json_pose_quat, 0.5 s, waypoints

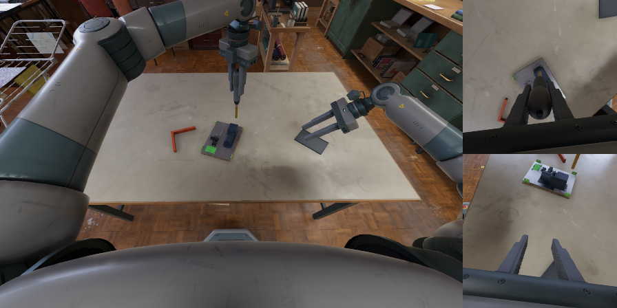R 568 -333 134, 8 65 -76, 99 -11 1, 50. L 687 -31 262, 0 0 -100, -67 -75 0, 34. Base. Head -1 56. Camera 126 -4 641, 55 0 -84, -1 -100 0
{"right": {"position": [0.568, -0.333, 0.134], "rotation": [0.227, -0.696, -0.629, -0.262], "gripper": 0.050}, "left": {"position": [0.687, -0.031, 0.262], "rotation": [0.000, 0.934, -0.356, 0.002], "gripper": 0.034}, "base": [0.000, 0.000, 0.000], "head": [-0.009, 0.986]}

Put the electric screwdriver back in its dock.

{"right": {"position": [0.569, -0.332, 0.133], "rotation": [0.227, -0.696, -0.629, -0.261]}, "left": {"position": [0.663, 0.163, 0.285], "rotation": [0.001, 0.935, -0.356, 0.001], "gripper": 0.024}, "head": [-0.011, 0.986]}
